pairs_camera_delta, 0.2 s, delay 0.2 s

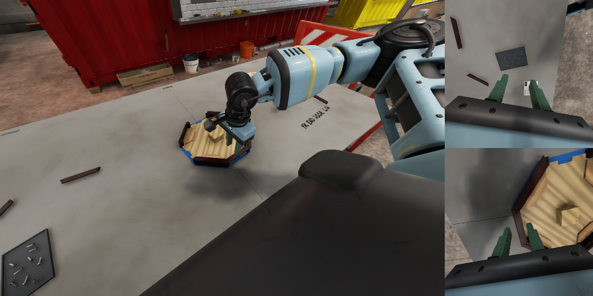R 38 -7 517, -2 60 80, -63 -63 46, 33. L -485 164 174, 1 64 77, 29 73 -61, 45. Base. Head -34 50. Camera 496, 0 -64 -77

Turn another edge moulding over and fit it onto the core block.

R: position x=+0 y=+0 z=+0 | L: position x=+0 y=+0 z=+0 | base forward=+46 left=-17 turn_left=+0.0
